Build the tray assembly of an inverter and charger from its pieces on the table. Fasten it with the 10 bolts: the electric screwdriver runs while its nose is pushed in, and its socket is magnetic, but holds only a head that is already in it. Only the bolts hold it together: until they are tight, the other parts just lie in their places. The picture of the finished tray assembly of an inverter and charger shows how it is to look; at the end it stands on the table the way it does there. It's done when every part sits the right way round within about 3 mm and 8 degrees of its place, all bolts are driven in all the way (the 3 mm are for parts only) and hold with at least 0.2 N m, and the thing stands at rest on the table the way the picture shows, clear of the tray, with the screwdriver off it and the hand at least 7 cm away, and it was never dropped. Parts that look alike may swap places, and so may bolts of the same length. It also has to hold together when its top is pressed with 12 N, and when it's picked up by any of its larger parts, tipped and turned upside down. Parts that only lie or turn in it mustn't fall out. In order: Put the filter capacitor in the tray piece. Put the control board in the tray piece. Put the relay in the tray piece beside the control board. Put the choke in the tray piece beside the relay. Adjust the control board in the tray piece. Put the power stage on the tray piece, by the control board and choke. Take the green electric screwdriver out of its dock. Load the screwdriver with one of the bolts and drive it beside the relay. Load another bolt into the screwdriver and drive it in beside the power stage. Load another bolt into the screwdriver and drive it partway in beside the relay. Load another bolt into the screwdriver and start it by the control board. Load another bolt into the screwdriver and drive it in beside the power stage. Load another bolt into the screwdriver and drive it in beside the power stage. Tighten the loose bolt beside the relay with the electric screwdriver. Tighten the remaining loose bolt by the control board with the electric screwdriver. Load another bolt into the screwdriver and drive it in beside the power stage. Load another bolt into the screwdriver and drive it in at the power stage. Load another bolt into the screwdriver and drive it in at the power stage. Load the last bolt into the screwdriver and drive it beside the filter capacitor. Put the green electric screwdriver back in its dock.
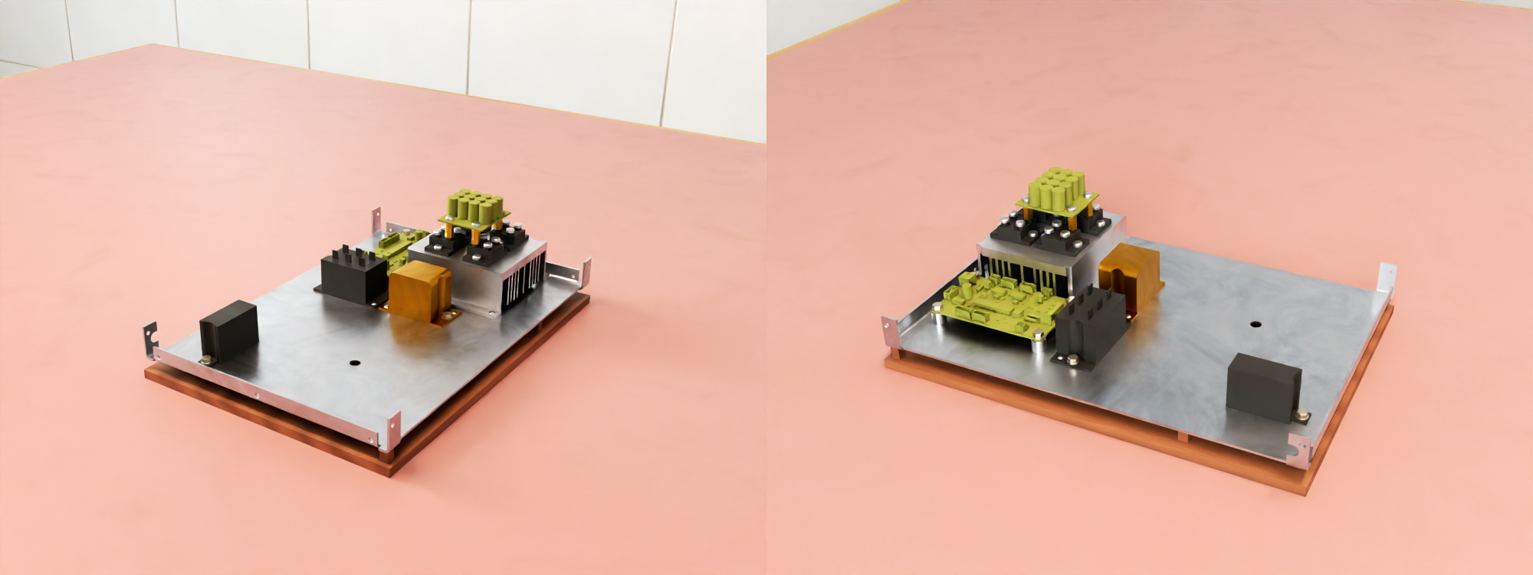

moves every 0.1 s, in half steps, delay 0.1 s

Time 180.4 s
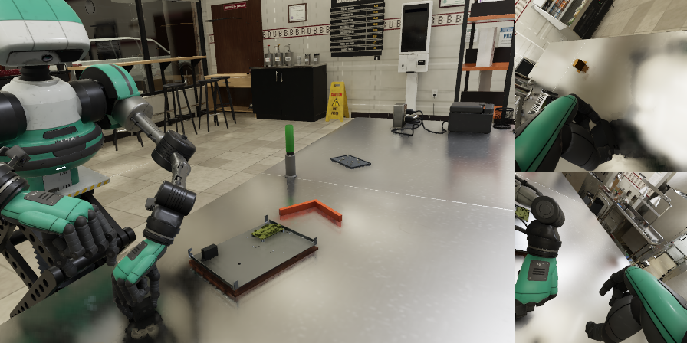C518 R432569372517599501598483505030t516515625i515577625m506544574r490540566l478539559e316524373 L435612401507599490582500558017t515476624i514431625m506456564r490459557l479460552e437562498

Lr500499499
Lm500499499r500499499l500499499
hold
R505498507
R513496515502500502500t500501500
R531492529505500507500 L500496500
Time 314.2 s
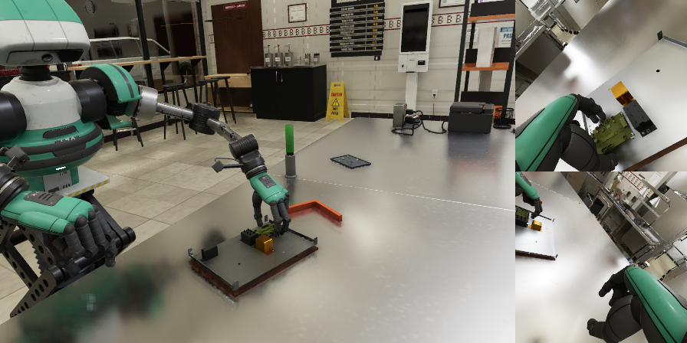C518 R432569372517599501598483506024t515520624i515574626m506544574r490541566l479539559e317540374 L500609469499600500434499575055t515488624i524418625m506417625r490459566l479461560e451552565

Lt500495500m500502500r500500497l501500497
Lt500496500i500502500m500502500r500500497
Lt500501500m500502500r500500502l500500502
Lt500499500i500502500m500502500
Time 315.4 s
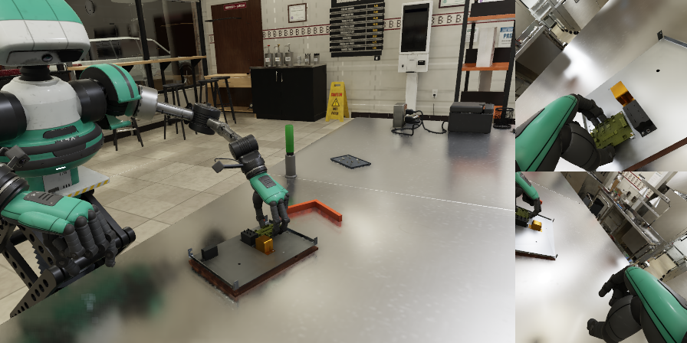C518 R432569372517599501598483506024t515520624i515574626m506544574r490541566l479539559e317540374 L500609468499600500434499575038t515478624i524425625m506424625r490459561l479460555e451553565

Lt500498499i500502500
Lt500497499m500502500
Li500502500
Lt500496500
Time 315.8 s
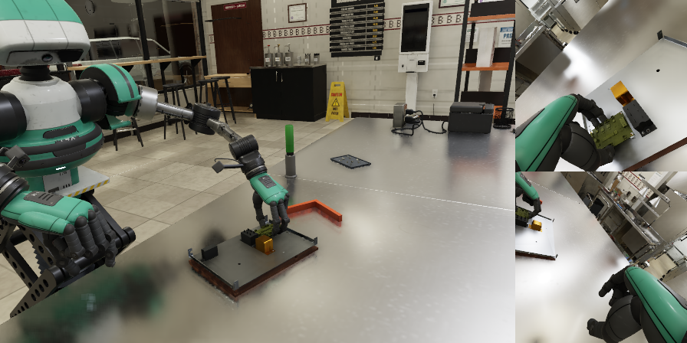C518 R432569372517599501598483506024t515520624i515574626m506544574r490541566l479539559e317540374 L500609468499600500434499575038t515478624i524425625m506425625r490458561l479460555e451553565

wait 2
Lt500498500
Li499501500m500501500r500500501
Lt500499500r500501501l500500501
Li500501500m500501500r500501502
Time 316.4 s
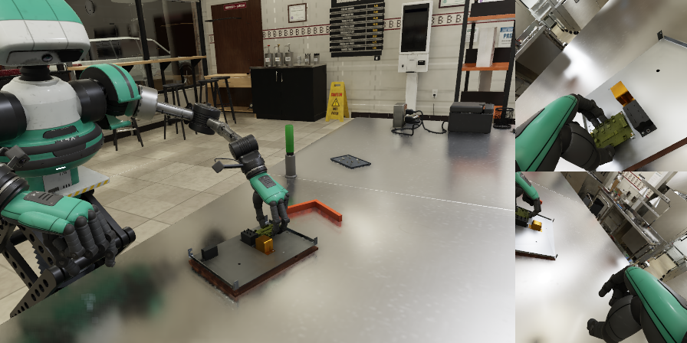C518 R432569372517599501598483506024t515520624i515574626m506544574r490541566l479539559e317540374 L500608468499600500434500575037t515477624i524426625m506425625r490459561l478460555e451552565

Ll500500502
Lt500501500r500500502
hold
hold
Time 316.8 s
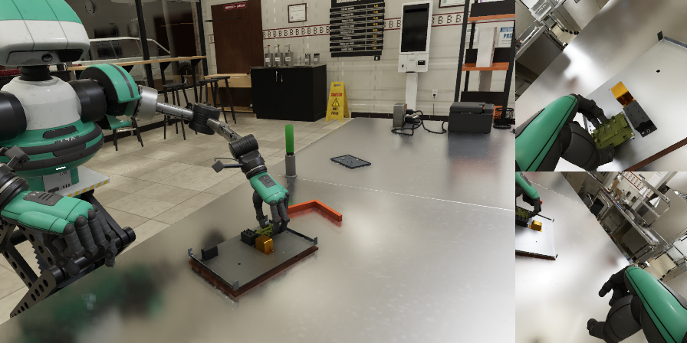C518 R432569372517599501598483506024t515520624i515574626m506544574r490541566l478539559e317540374 L500608469499600500434500575038t515479625i524426625m506425625r490459563l478460557e451552565

Ll501501501
Lr500500501
hold
hold
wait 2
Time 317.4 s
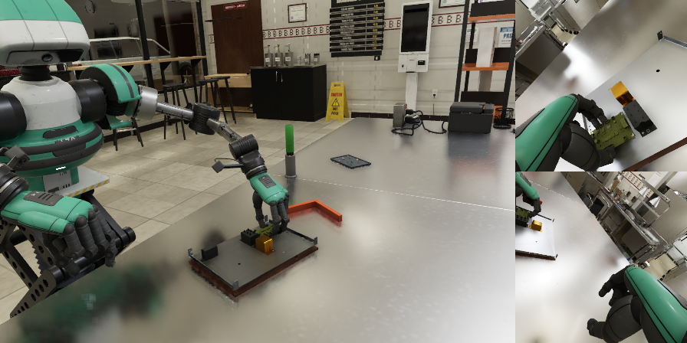C518 R432569372517599501598483506024t515520624i515574626m506544574r490541566l479539559e317540374 L500609469499600500434499575038t515479625i524427625m506426625r490459565l479461558e451552565

Lt500498500
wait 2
Lt500498499
hold
L500500500t500498500
hold
Lt500497500
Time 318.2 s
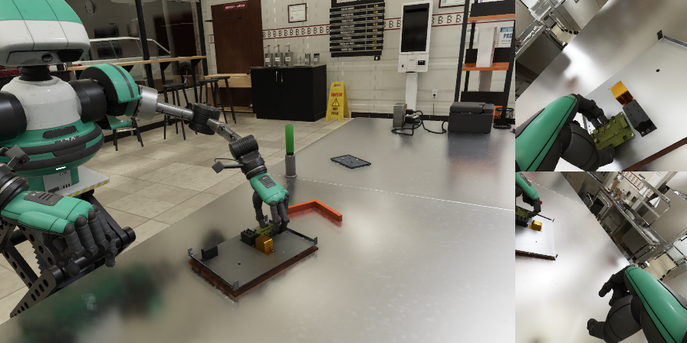C518 R432569372517599501598483506024t515520624i515574626m506544574r490541566l479539559e317540374 L500609469499600500434499575038t515479625i524427625m506426625r490459564l479461558e451553565

Lt500498500r500500499
hold
hold
hold
hold
Lr500500501
hold
hold
hold
Lt500499500
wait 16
L500496502
L500494502
L502498500t500500499
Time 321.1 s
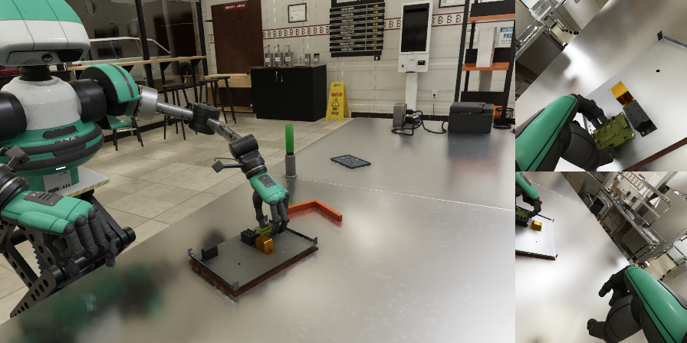C518 R432569372517599501598483506024t515520624i515575626m506544574r490541566l478539559e317540374 L500608469499600500434499575038t515479625i524427625m506426625r491460565l479461558e451552565

L504500501t500499499
L502502500
L502502500t500498500
Lt500496500i500501500m500501500r500500499
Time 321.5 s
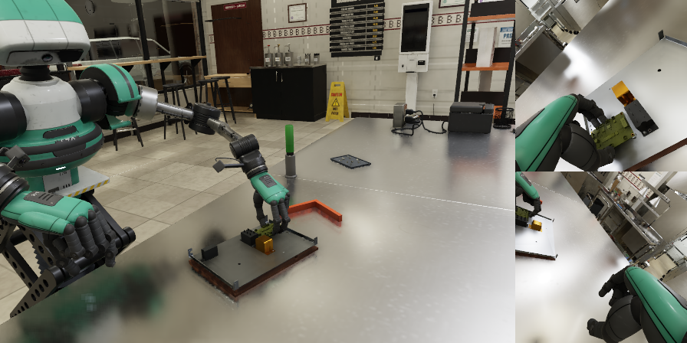C518 R432569372517599501598483506024t515520624i515575626m506544574r490540566l478539559e317540374 L501608469499600500434500575038t515479624i524426625m506426625r491460565l479461558e451552565

L500502500t500497500r499500498l500499499
Lt500496500l500499498
Lt500498500
Lt500499500
hold
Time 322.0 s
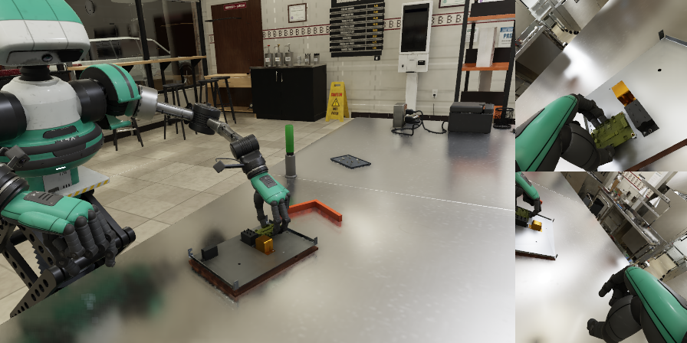C518 R432569372517599501598483506024t515520624i515575626m506544574r490541566l479539559e317540374 L500608469499600500434500575037t515478624i524427625m507426625r490460564l479460557e451553565

Ll500500501
Lr500500501
Lm501500500
Lt500499500l500501501
Li499500500
Lm499500500r500500501
hold
Li501500500
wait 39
Lt500499500
Lt500501500i500499500m500499500
Lt500502500i500498500m500498500
Lt500503500i500497500m500497500
Li500498500
Lt500504500i500498500m500498500l500500501
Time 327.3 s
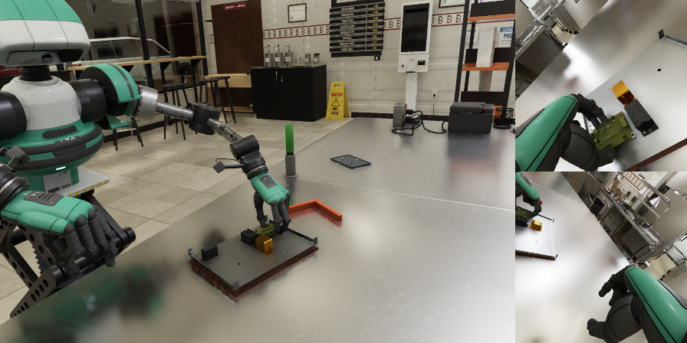C518 R432569372517599501598483506024t515520624i515574626m506544574r490541566l479539559e317540374 L500609469499600500434499575043t515481624i524424625m506423625r490460565l479461558e451553565

Lt500506500i500497500m500497500r500500501
hold
hold
L498498500i500499500
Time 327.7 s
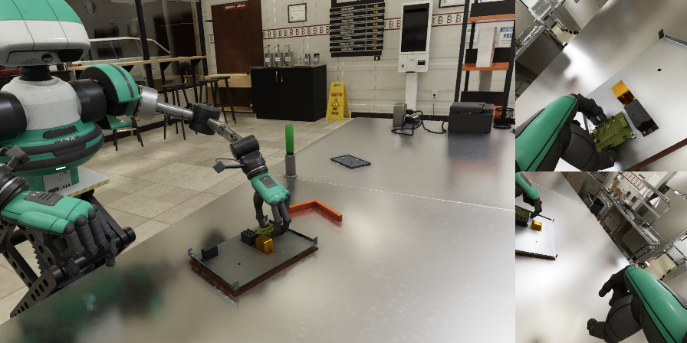C518 R432569372517599501598483506024t515520624i515574626m506544574r490541566l479539559e317540374 L500609469499600500434499575051t515486624i524421625m506420625r490460566l478461559e451553565

L498496500
L500490500
L502480500
L502472500
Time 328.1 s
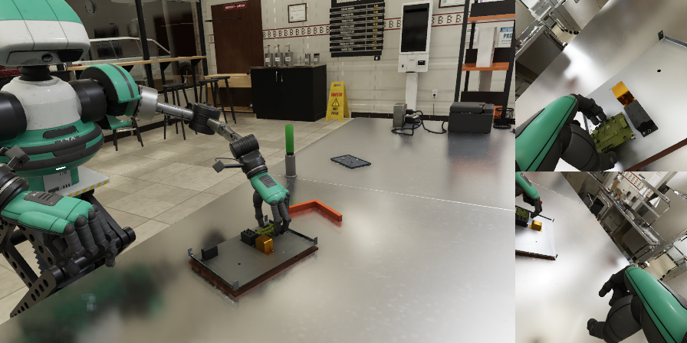C518 R432569372517599501598483506024t515520624i515574626m506544574r490541566l479539559e317540374 L500607469499600500434500575052t515487624i524420625m506420625r490460566l478461559e451552565

L500464502e507482506
L498458500
L496462499
L498472500
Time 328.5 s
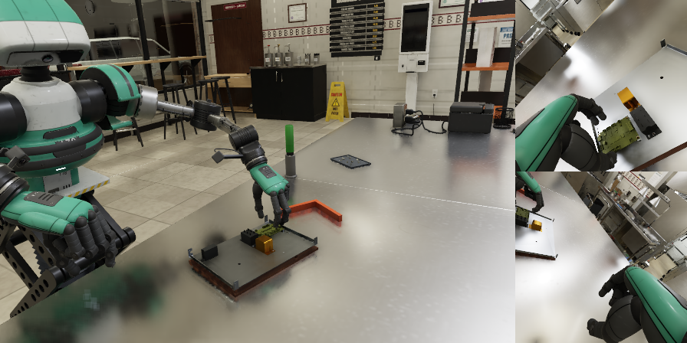C518 R432569372517599501598483506024t515520624i515574626m506544574r490541566l479539559e317540374 L500599468499600500434500575052t515487624i524420625m506420625r490460566l478461559e452549566

L500486502
hold
hold
hold
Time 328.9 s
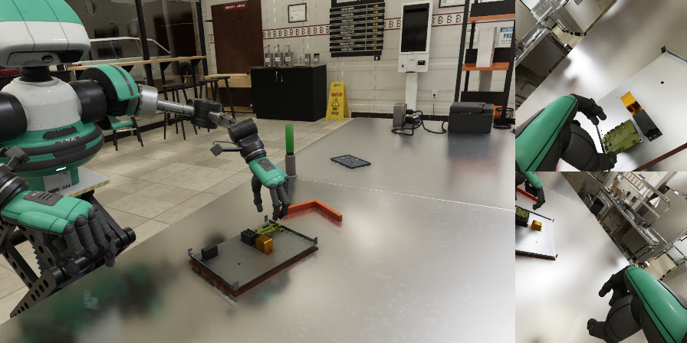C518 R432569372517599501598483506024t515520624i515575626m506544574r490541566l479539559e317540374 L500597469499600500434499575052t515487624i524420625m506420625r490460566l478461559e452548566

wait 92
Rt500499500i500502500m500500501
Rt500491502i502510502m499501514
Rt500480501i504518501m499516537
Rt500474499i505524498m499540546
Rt500478497i505517498m500554533
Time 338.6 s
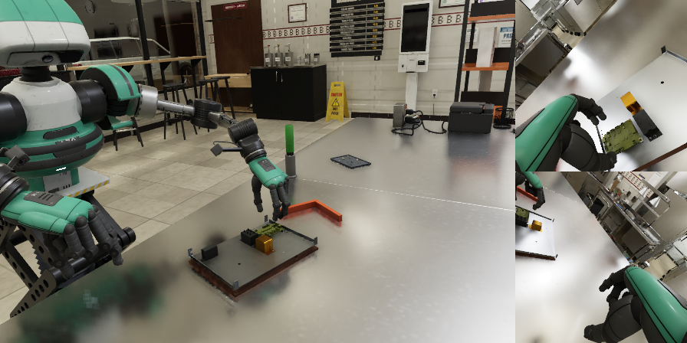C518 R432569372517599501598483506060t515501626i519593627m505559612r490541566l479539559e317540374 L500597469499600500434499575052t515487624i524420625m506420625r490460566l478461559e452548566

Ri505511498m501545513
Ri504506499m501526502
Ri502503499
hold
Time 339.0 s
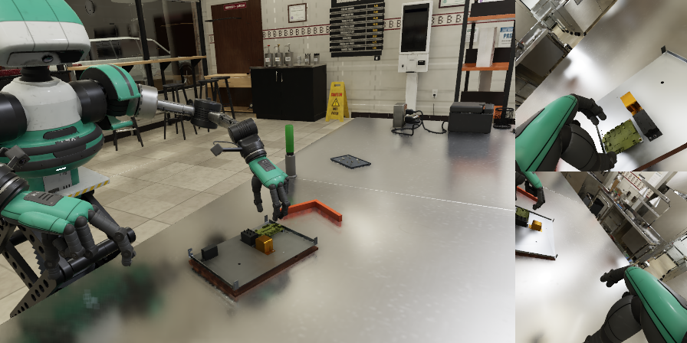C518 R432569372517599501598483506096t515488623i524605624m506606626r490541566l479539559e317540374 L500597469499600500434499575052t515487624i524420625m506420625r490460566l478461559e452548566

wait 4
Rt500502501i500498501m500498500
R497504493500504502500t501500500i500499500m500499499
R493510484499508504500t500502501i500498501m500497500
R484522466496516507500
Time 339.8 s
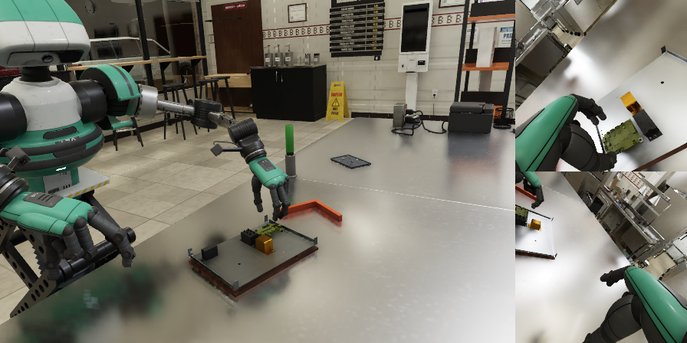C518 R431570371516599500599484503096t515489623i524602625m506605625r490541566l479539559e317540374 L500597469499600500434499575052t515487624i524420625m506420625r490460566l478461559e452548566

R479534451495526513500t500503501i500501500
R474546438493534517500t500503501i500499500m500499500
R469552431492538519500t500510502i500495501m500495500r500500499l500500499
R467552430491538516500t500521503i499490502m500489500r500500497l501500497
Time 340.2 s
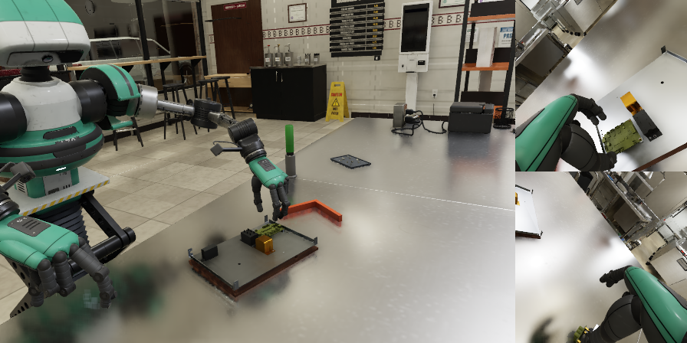C518 R425580356502600493597496478087t515497626i524599626m506600626r490541565l479539559e316540374 L500597469499600500434499575052t515487624i524420625m506420625r490460566l478461559e452548566

R472546435491534514500t501533502i499484503m500483500
R479534451492526511500t501527499i499486501m500486499r500500497l501501497
R488522469494516507500t500482497i501507498m501507500r500500502l500500502
R493510484495508505500r500500502l500500502
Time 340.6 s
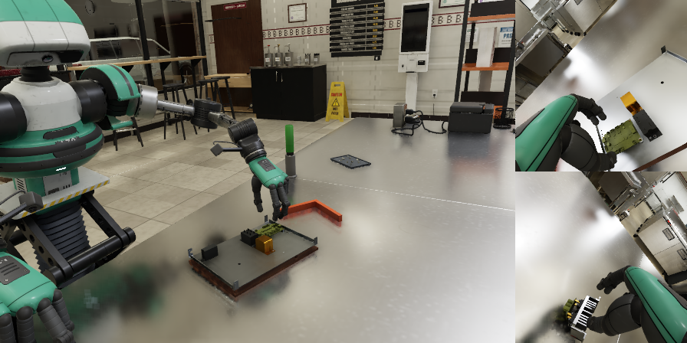C518 R421587347494599489593501462067t515510627i523592627m506592626r490540564l479539557e317542374 L500597469499600500434499575052t515487624i524420625m506420625r490460566l478461559e452548566

Rl500499502
Rr500500502l500500502
hold
hold
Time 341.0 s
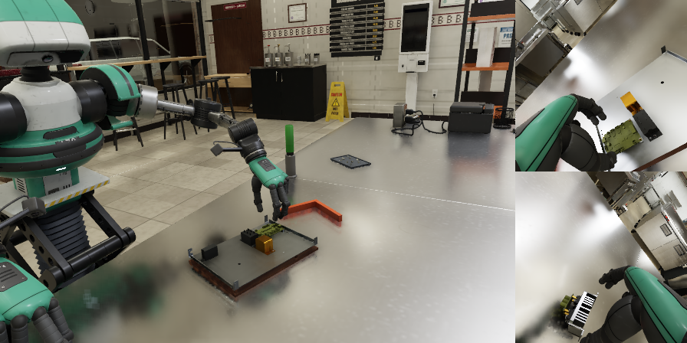C518 R421587346493599487592501462089t515494624i524599626m507599626r490540566l479539560e317542374 L500597469499600500434499575052t515487624i524420625m506420625r490460566l478461559e452548566

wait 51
R500500500500500498500
R500508500
R498518500499502496500
R496530497499502494500
R497540495e491500502
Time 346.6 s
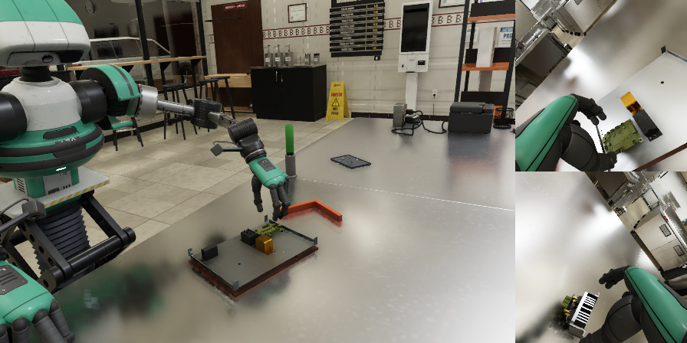C518 R421590346496599487592499461089t515494624i524599626m507599626r490540566l479539560e316542374 L500597469499600500434499575052t515487624i524420625m506420625r490460566l478461559e452548566

R497546493
R497542493
R497538495
R499528496
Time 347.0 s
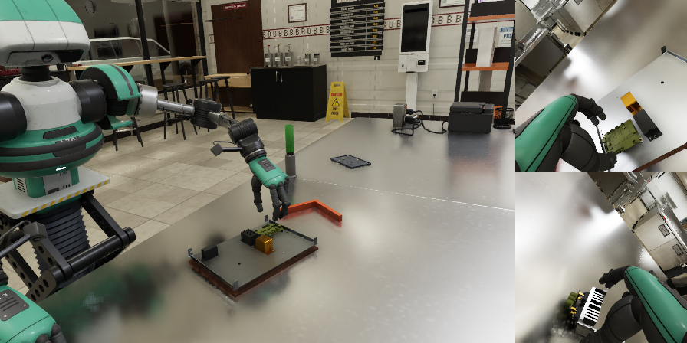C518 R420599345497599488592498461089t515494624i524599626m507599626r490540566l479539560e316544375 L500597469499600500434499575052t515487624i524420625m506420625r490460566l478461559e452548566

R500518498
R500510500
hold
hold
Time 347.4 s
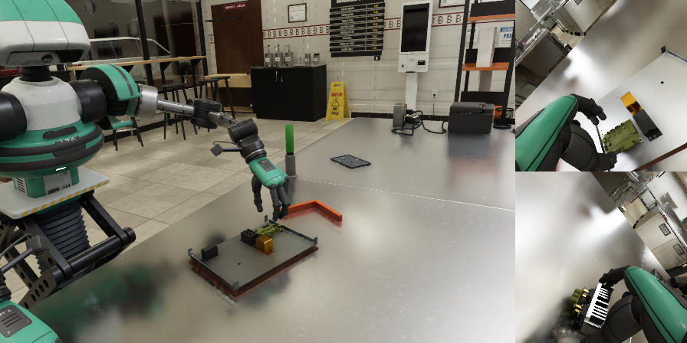C518 R420602345497599488592498461089t515494624i524599626m507599626r490540566l479539560e316544375 L500597469499600500434499575052t515487624i524420625m506420625r490460566l478461559e452548566

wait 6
Rt500505500i500496500m500496500
hold
Rt500505500i500496500m500496500
Rt500505500i500496500m500496500
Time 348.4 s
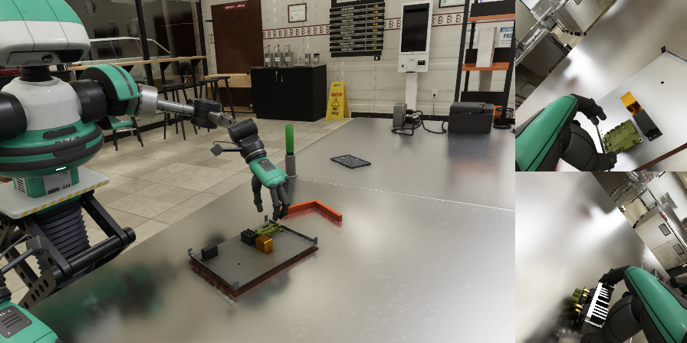C518 R420602344497599487592498461080t515499624i524594626m507595626r490540566l479539560e316544375 L500597469499600500434499575052t515487624i524420625m506420625r490460566l478461559e452548566

Rt500505500i500496500m500496500
Rt500505500i500496500m500495500
Rt500505500i500496500m500495500
Rt500505500i500496500m500495500
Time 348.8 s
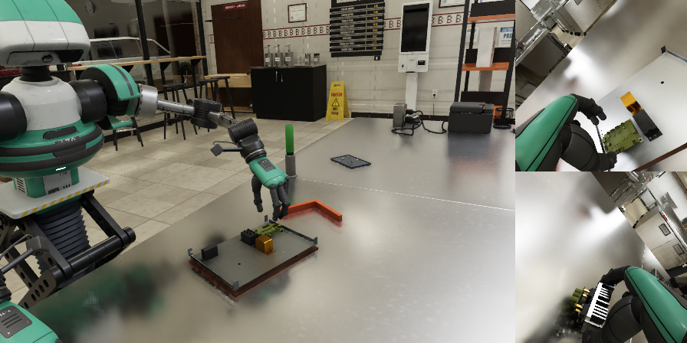C518 R420602344497599487592498461068t515505624i524589626m507589626r490540566l479539560e316544375 L500597469499600500434499575052t515487624i524420625m506420625r490460566l478461559e452548566

Rt500505500i500496500m500495500
Rt500499500i500501500m500500499
Rt500513500i499495500m500494499r500500499l500500499
Rt501528497i499487500m499487498r500500497l500500497
Rt502539492i499481498m499481496
Rr500500497l501500497
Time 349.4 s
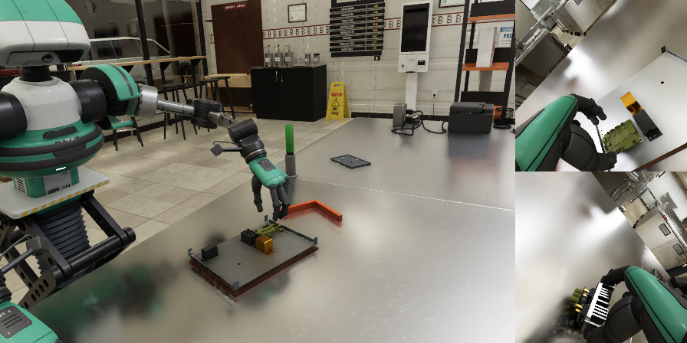C518 R420602345497599487592498461062t515509625i523587626m506587625r490540564l479539558e316544375 L500597469499600500434499575052t515487624i524420625m506420625r490460566l478461559e452548566

Rt503538491i499480498m500480496r500500497l501501498
Rl500500498
Rr500500497l500500498
Rm499480496l500500498
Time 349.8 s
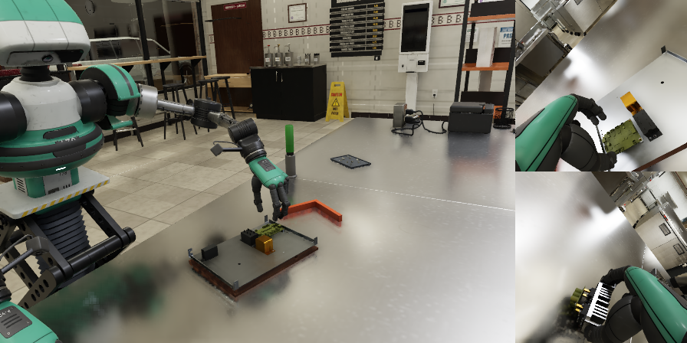C518 R420602344497599487592498461061t515510625i524586625m507587625r491540559l479540554e316544375 L500597469499600500434499575052t515487624i524420625m506420625r490460566l478461559e452548566

Rr499500497l500501498 Li499499500
Rl500501498 Lt500503500i499495501m500505498
Rr500501498 Lt500511501i497487502m499518489
Rl500501499 Lt500519500i495482500m499531471
Rr500501499l500501499 Lt500521498i494483498m500529458
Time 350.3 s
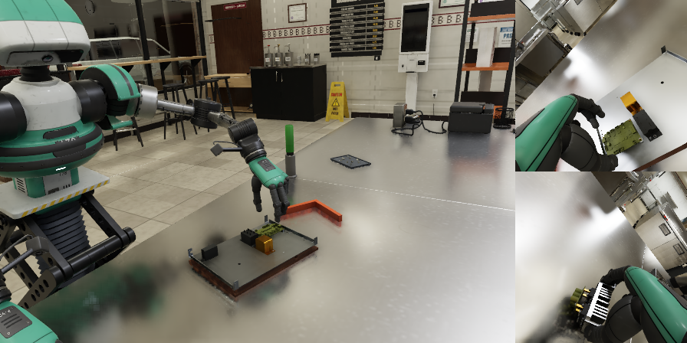C518 R420602344497599487592498461061t515510625i524586625m507587625r490541557l479541552e316544375 L500597469499600500434499575061t515502625i520404626m505447603r490460566l478461559e452548566

Rr499501499 Li494488497m501515466
Lt500507498m501505481
Rr500501499 Lm501501492
Rr500501499
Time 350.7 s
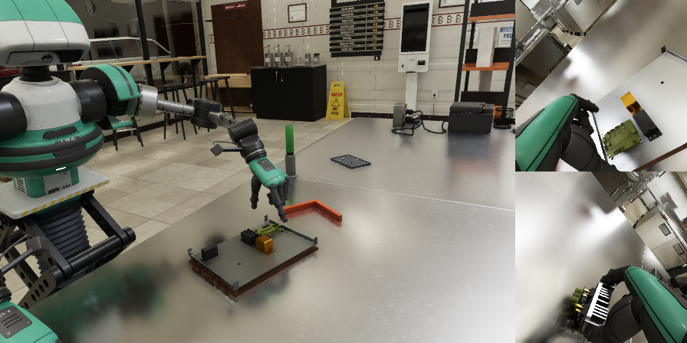C518 R420602344497599487592498461061t515510625i524586625m507587625r490542556l478542551e316544375 L500597469499600500434499575071t515512623i515395624m506456575r490460566l478461559e452548566

Lt500501500
hold
Rr500501500
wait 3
R500498500 L498496498500498500500t500499500i500501500
R500492500 L499492494497494504500
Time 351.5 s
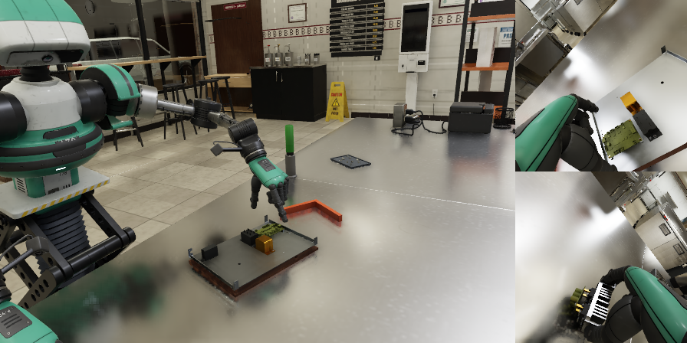C518 R420602344497599487592498461061t515510625i524586625m507587625r490543556l478542551e316544375 L500597469499600500434499575071t515512623i515395624m506456574r490460566l478461559e452548566

R502480502500502498500 L500484490494488507500t500496501i500503501
R504460503501502496500 L499472485491480514500
R507440507501502494500 L496462479488470520500t500494502i500506502
R511422516504504491500 L493454472485464523500t500489502i500511502m500500499r500500499
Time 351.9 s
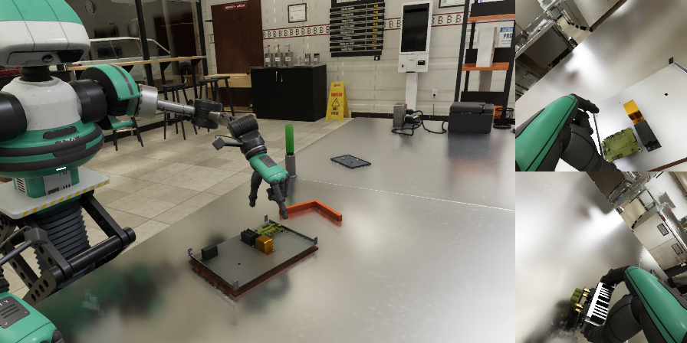C518 R421593346500599488591495460061t515510625i524586625m507587625r490543556l478542551e315543375 L499591464488599491422496562063t515507624i515401626m506456574r490460566l478461559e453548563

R519412526509506487500 L494452470485460525500t500481503i500519503m500500497r500500497l501499498
R526410534511506484500 L494450468486460530500t501471501i501528501m500500497
R534416544512508482500 L496452469487462532500t501474499i501524499m500500497r500500497l501499497
R539424557513508478500 L496452469491462533500t501475496i502523496m500500497r500500497
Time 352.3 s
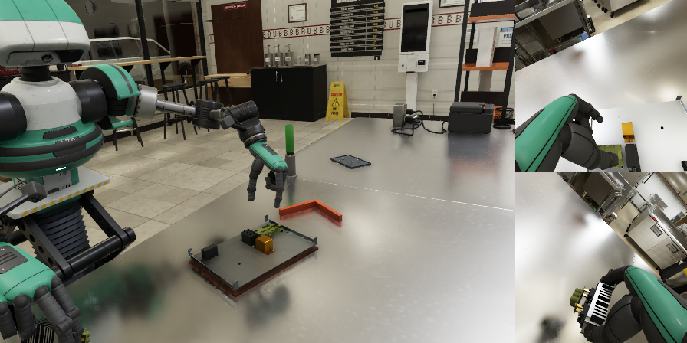C518 R428576354511599496588488454061t515510625i524586625m507587625r490543556l478542551e316540374 L498581457472593475410483539017t516476626i516432627m507456571r490460562l479460556e455548557

R544434566515508478500 L496450469493462533500t501486497i501513497
R548442573517510477500e523502497 L494450468493464535500t500501499i500498499m500500501r500500501l501500501
R554450576517510477500 L494450468495466536500i498493501m500501503r500500503l500500502
R556456577517510477500 L497450467496466538500t499514501i498486501m500501504r500499504l500500503
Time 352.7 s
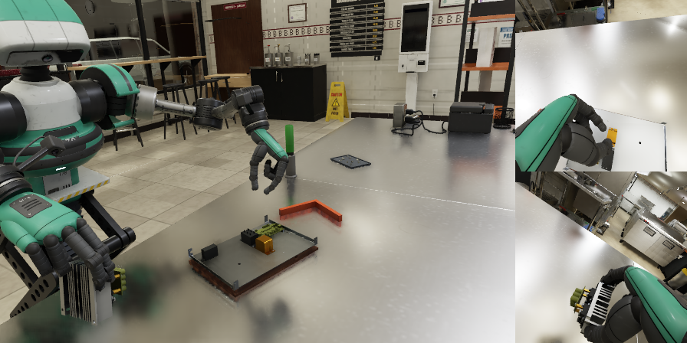C518 R437565367525597505583481447061t515510625i524586625m507587625r490543556l478542551e320541373 L496571451459584464409464519010t516471624i516435625m507457571r490459563l479460557e458546548

R558464577517510477500 L495452466498468540500t499506500i499495500m500500502r500500502
R559468579519510475500 L495454466498470540500t500508500i500493499m500499502r500500502
R561474584519508475500 L496454469500472541500t500502500i500499500l500501501
R560480586519508477500e555530509 L496452469501472543500t500505500i500495500
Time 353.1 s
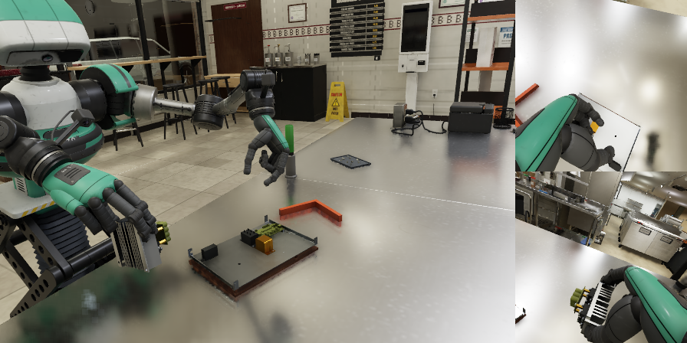C518 R452558387544589516574475438061t515510625i524586625m506587625r490543556l478542551e331547374 L495560442445567450424436498024t515480624i515426625m507456574r490459566l479461559e459542536

R558486587521508478500 L496454469502474541500
R558490585521510476500 L498460471503478537500
R561494584523510476500 L497468477504482531500
R561498584524508474500e561546531 L497478485502488523500
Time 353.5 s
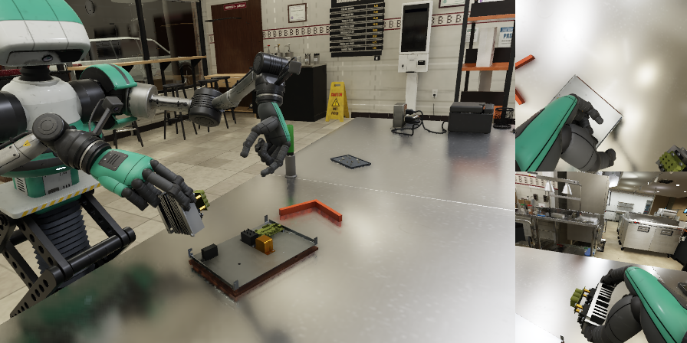C518 R465556405559577526565475429061t515510625i524586625m506587625r490543556l478542551e344555379 L494552436437552442444418487028t515483624i515423625m507456574r490459566l479461559e459536524

R557504579524508474500 L498486491501494515500e499482484
R549510571523508476500
R539508557520506480500
R525508540515504485500
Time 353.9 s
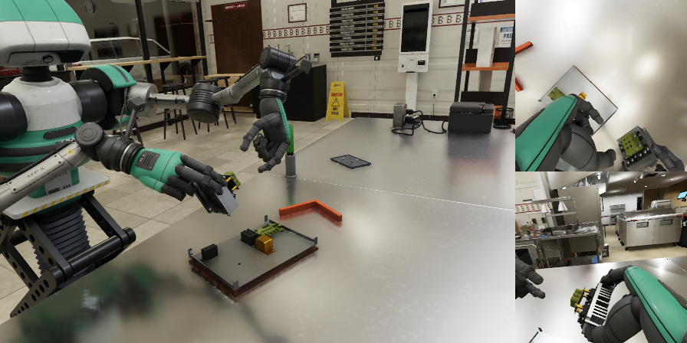C518 R475558419571562534558477422061t515510624i524586625m506587625r490543556l478542551e353565387 L494550435436550441448416486029t515483624i515423625m507456574r490459566l479461559e459533522

R512504521510502490500 L498498500
R504502509
hold
hold
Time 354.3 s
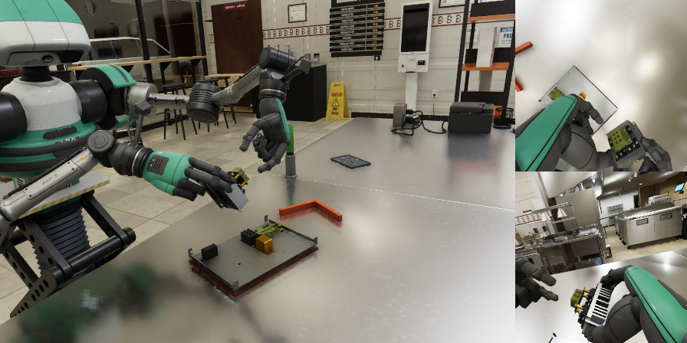C518 R476558421573559536557478421061t515510624i524586625m506587625r490543556l478542551e355567389 L494550435436550441448416486029t515483624i515423625m507456574r490459566l479461559e459533522

R498498500
Rt504537491
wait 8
Rt505537491
hold
hold
hold
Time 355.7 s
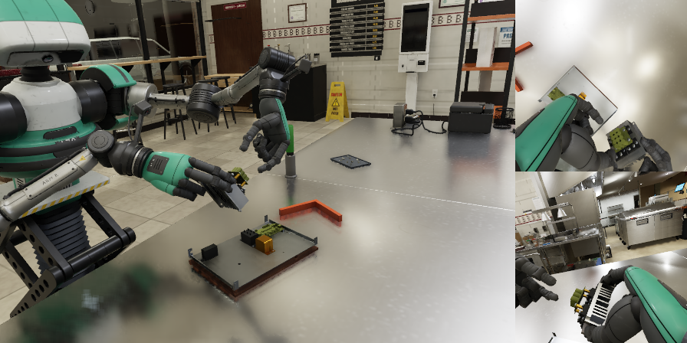C518 R476558421573559536557478421061t516510624i524586625m506586625r490543556l478542551e354567389 L494550435436550441448416486029t515483624i515423625m507456574r490459566l479461559e459533522

Rm499480497
hold
Rt503538491
hold
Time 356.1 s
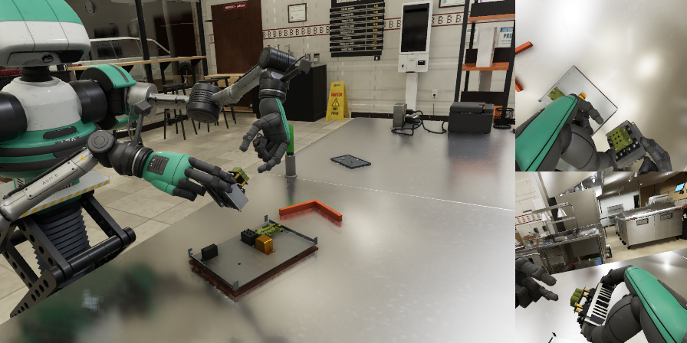C518 R476558421573559536557478421061t516510624i524586625m506586626r490543556l478542551e354567389 L494550435436550441448416486029t515483624i515423625m507456574r490459566l479461559e459533522

Rm500481496
hold
hold
hold
Rt502538491
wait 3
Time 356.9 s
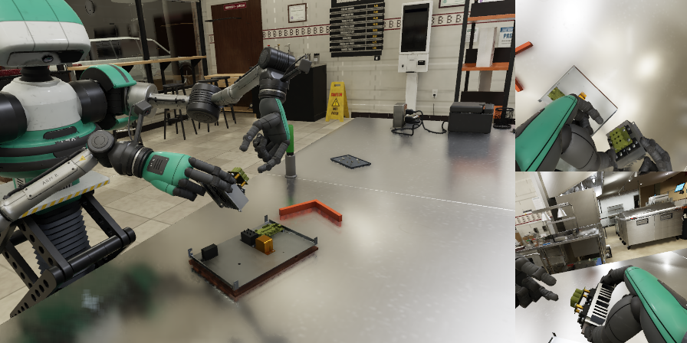C518 R476558421573559536557478421061t515510624i524586625m506586625r490543556l478542551e354567389 L494550435436550441448416486029t515483624i515423625m507456574r490459566l479461559e459533522

hold
L498500500
L495504497498498502500
L489510492497496504500
L484516487497496504500
L477518481497498504500
